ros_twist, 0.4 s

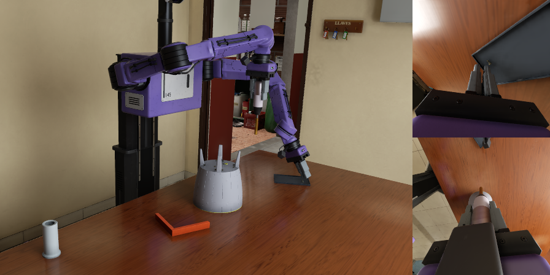R 499 36 378, 0 0 -100, 100 2 0, 36. L 614 276 34, 47 14 -87, -85 35 -41, 8. Base. Camera 1288 -1297 619, -59 77 -26, 79 62 4

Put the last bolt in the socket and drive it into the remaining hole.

right_twist: {linear: {x: 0.000, y: 0.000, z: 0.000}, angular: {x: 0.00, y: 0.00, z: 0.00}}
right_gripper: {position: 0.025}
left_twist: {linear: {x: 0.007, y: -0.007, z: 0.002}, angular: {x: 0.23, y: -0.18, z: -0.65}}
left_gripper: {position: 0.009}
cmd_vel: {linear: {x: 0.000, y: 0.000}, angular: {z: 0.000}}
